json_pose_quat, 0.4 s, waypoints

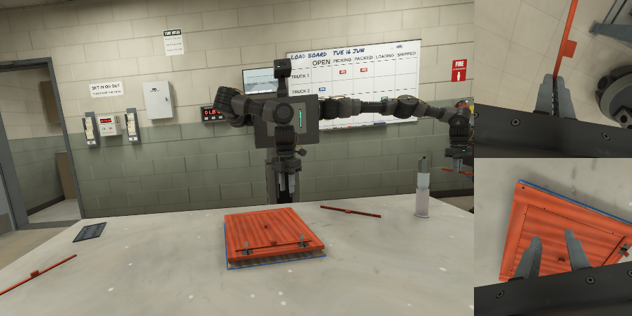R 528 -88 151, 0 0 -100, 77 64 0, 34. L 206 862 73, 0 0 -100, 19 -98 0, 4. Base. Camera 1366 -243 428, -99 -3 -16, -2 100 -9
{"right": {"position": [0.528, -0.088, 0.151], "rotation": [0.003, 0.427, 0.904, -0.001], "gripper": 0.034}, "left": {"position": [0.206, 0.862, 0.073], "rotation": [0.001, -0.995, -0.097, -0.001], "gripper": 0.004}, "base": [0.000, 0.000, 0.000]}

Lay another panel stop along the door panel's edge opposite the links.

{"right": {"position": [0.520, -0.126, 0.151], "rotation": [0.004, 0.459, 0.888, -0.001]}, "left": {"position": [0.267, 0.844, 0.074], "rotation": [0.002, -0.998, -0.063, 0.001], "gripper": 0.000}, "base": [0.000, 0.000, 0.009]}
